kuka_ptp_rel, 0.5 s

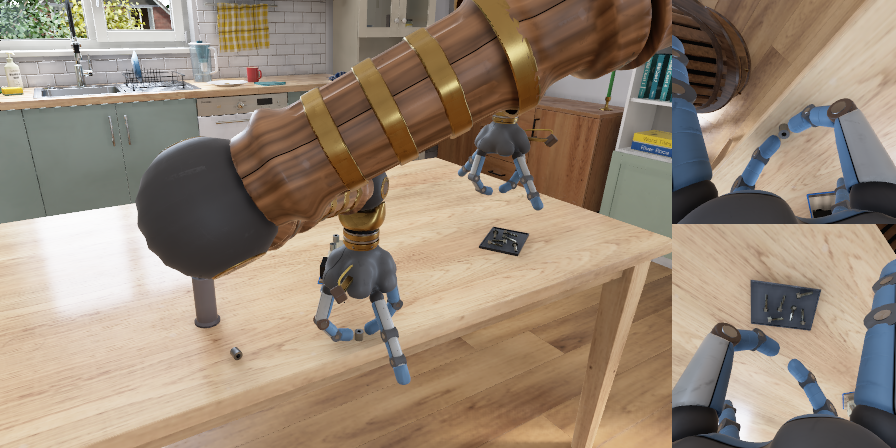R joints 64 96 -121 113 83 -59 -18, 570 -390 129, 0 0 -100, 38 92 0, 24, tips 0 -22 163, 144 0 159, 0 22 163, -144 0 160. L joints 55 65 -117 115 55 -79 -40, 512 178 8, 0 0 -100, 34 94 0, 24, tips 0 22 163, 146 0 158, 0 -22 163, -146 0 157. Torso joints 384. Base. Camera 19 726 524, 66 -65 -38, -70 -71 0

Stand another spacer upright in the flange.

R: GRIP(23.4)
L: PTP_REL {A1 0.00, A2 -0.20, A3 -0.25, A4 -0.37, A5 -0.24, A6 0.29, A7 -0.14}
L: GRIP(14.9)
L: SET_thumb({thumb_x 0.0, thumb_y -4.6, thumb_z -0.1})
L: SET_middle({middle_x 0.0, middle_y 4.9, middle_z -0.1})
